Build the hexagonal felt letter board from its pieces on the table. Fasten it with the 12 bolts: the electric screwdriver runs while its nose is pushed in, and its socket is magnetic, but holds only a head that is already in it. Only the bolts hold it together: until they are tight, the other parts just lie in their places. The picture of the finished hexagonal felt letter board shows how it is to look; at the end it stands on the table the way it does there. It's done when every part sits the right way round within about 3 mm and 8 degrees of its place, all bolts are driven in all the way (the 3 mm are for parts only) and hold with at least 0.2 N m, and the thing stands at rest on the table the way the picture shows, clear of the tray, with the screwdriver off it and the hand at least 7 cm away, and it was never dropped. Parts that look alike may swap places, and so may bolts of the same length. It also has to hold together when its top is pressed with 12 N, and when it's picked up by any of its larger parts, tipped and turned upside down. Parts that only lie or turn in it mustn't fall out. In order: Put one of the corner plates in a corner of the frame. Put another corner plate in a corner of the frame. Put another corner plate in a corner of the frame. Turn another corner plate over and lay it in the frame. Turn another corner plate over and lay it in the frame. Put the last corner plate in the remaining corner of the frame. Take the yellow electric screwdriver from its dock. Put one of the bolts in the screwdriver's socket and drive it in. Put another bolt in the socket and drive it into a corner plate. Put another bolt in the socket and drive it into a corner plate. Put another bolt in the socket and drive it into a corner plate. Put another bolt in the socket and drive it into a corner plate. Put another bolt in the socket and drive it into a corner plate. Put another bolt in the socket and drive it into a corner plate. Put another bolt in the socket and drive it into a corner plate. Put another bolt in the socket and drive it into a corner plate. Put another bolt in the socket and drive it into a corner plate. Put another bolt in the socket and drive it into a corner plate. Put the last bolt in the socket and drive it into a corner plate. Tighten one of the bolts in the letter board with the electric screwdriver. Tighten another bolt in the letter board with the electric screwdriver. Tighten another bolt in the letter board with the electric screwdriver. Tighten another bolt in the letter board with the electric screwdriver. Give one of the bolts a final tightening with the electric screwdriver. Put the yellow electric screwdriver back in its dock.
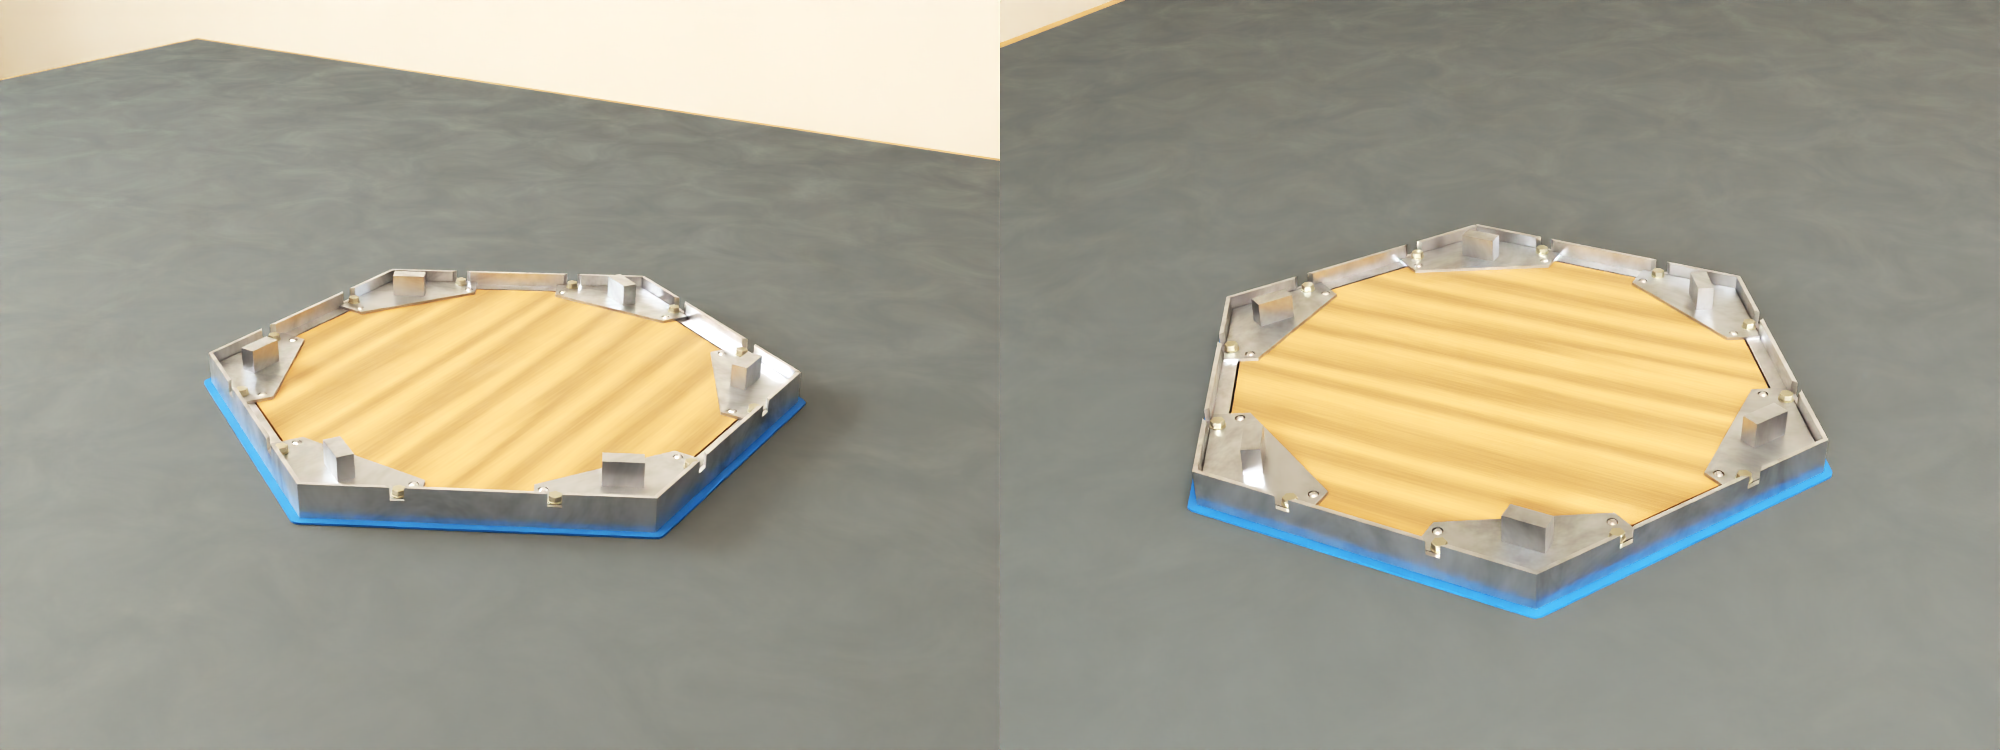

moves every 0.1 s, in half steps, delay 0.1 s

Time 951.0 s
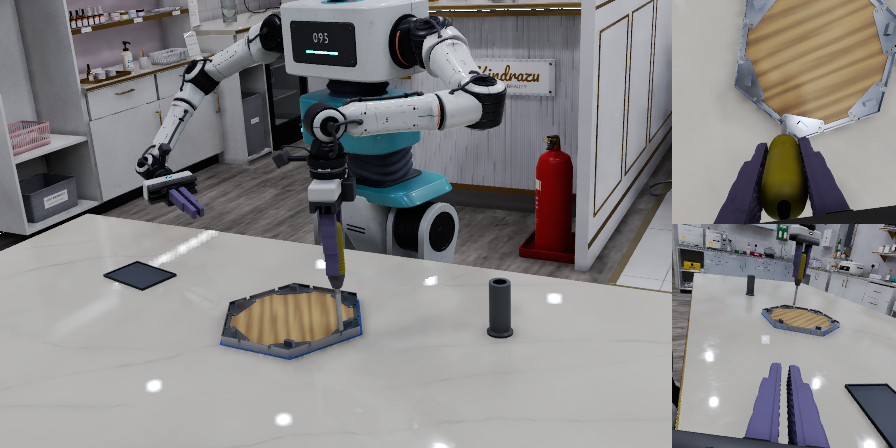C519 R403653730557523421419500442008e400584826 L482638595501600500520500598033e556573624

hold
L500498500
hold
hold
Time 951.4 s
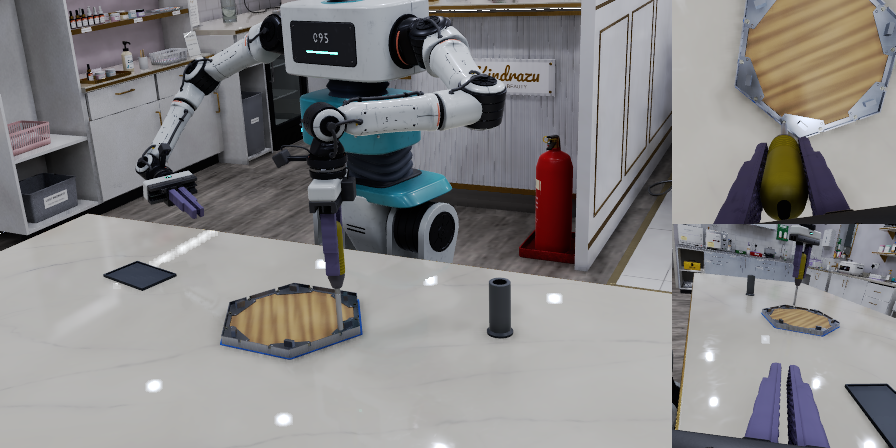C519 R403653730557523421419500442008e400584826 L482638595501600500520500598033e556573624

hold
hold
hold
hold
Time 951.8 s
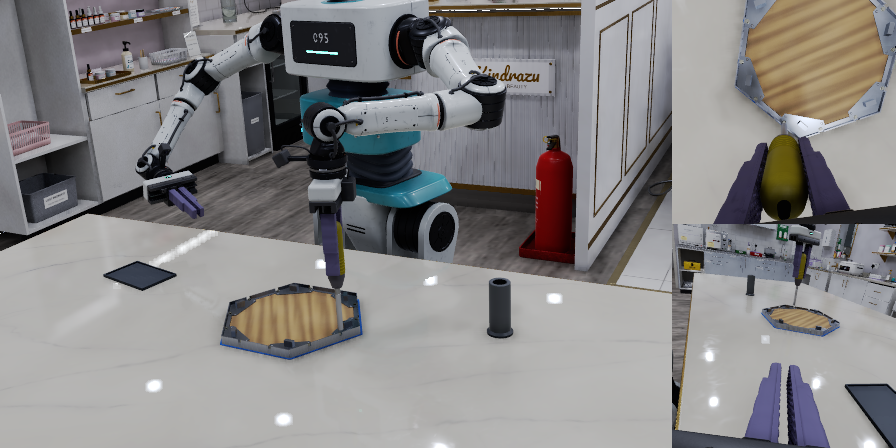C519 R403653730557523421419500442008e400584826 L482638595501600500520500598033e556573624

hold
hold
hold
hold
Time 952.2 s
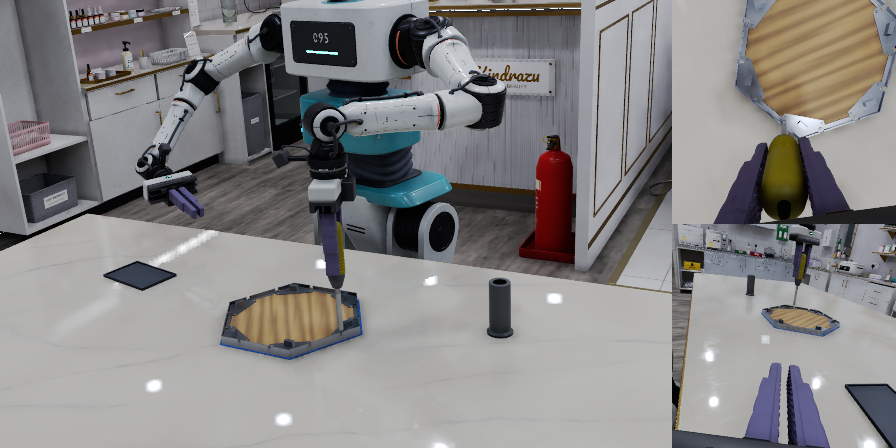C519 R403653730557523421419500442008e400584826 L482638595501600500520500598033e556573624

hold
hold
hold
hold
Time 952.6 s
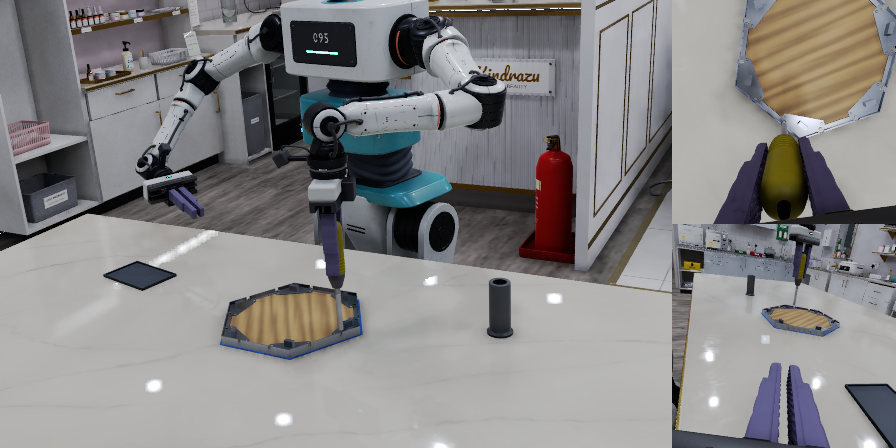C519 R403653730557523421419500442008e400584826 L482638595501600500520500598033e556573624

hold
hold
hold
hold
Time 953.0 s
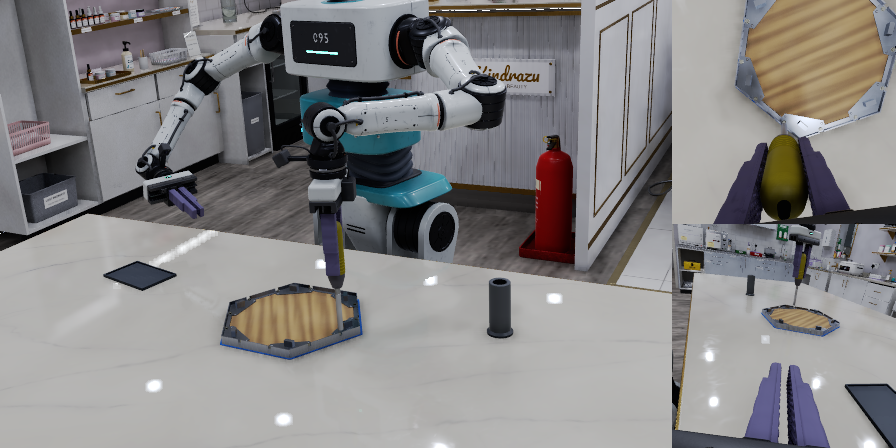C519 R403653730557523421419500442008e400584826 L482638595501600500520500598033e556573624

hold
hold
hold
hold
